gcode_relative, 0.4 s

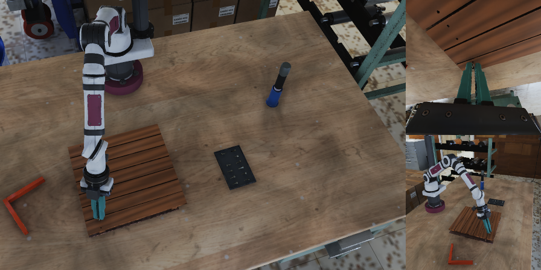R 540 -181 63, 36 -15 -92, 48 88 4, 6. Camera 1003 -117 1210, -47 24 -85, 32 94 8

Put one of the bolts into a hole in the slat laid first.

G91 G1 X-1.4 Y-0.6 Z-4.1 A-0.7 B-0.2 C0.0 S0.0
